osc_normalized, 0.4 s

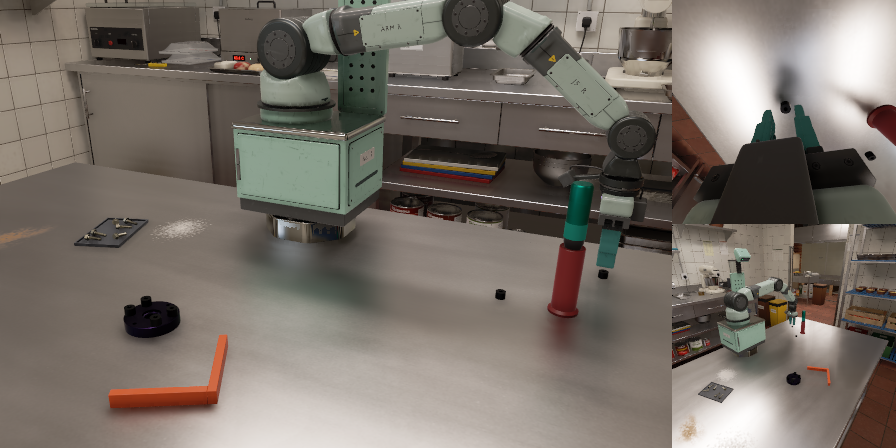R -5 597 41, 0 -1 -100, 100 0 0, 30. Camera 1084 568 480, -84 -40 -36, -42 91 0

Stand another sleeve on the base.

[-0.001, 0.000, -0.015, 0.000, 0.000, 0.000, 0.48]
